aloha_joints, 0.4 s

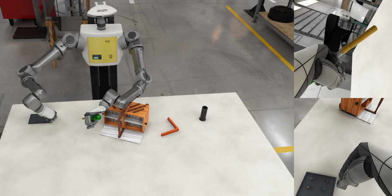R joints 44 57 -32 88 97 -100 -35, 578 -370 53, -41 -19 -89, 19 94 -28, 0, tips 19 45 123, 20 57 124, 7 47 75, -11 44 67. L joints 67 17 -38 53 -111 33 124, 850 -95 181, 67 -14 -73, -21 91 -37, 0, tips 22 -64 115, 21 -41 73, 6 -40 74, -10 -36 68. Torso joints 631. Base. Camera 2077 -5 1333, -78 15 -60, 15 99 5
[1.165, 0.304, -0.659, 0.921, -1.945, 0.572, 2.159, 0.00, 0.022, -0.064, 0.115, 0.021, -0.041, 0.073, 0.006, -0.040, 0.074, -0.010, -0.036, 0.068, 0.767, 0.988, -0.559, 1.534, 1.691, -1.738, -0.616, 0.00, 0.019, 0.045, 0.123, 0.020, 0.057, 0.124, 0.007, 0.047, 0.075, -0.011, 0.044, 0.067, 0.631, 0.000, 0.000, 0.000]

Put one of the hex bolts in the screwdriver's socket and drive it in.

[1.164, 0.304, -0.660, 0.920, -1.945, 0.572, 2.160, 0.00, 0.025, -0.071, 0.110, 0.022, -0.049, 0.060, 0.006, -0.049, 0.061, -0.012, -0.046, 0.059, 0.683, 1.059, -0.549, 1.526, 1.780, -1.774, -1.199, 0.00, 0.020, 0.048, 0.122, 0.020, 0.054, 0.122, 0.007, 0.047, 0.075, -0.011, 0.044, 0.067, 0.634, 0.000, 0.000, 0.000]
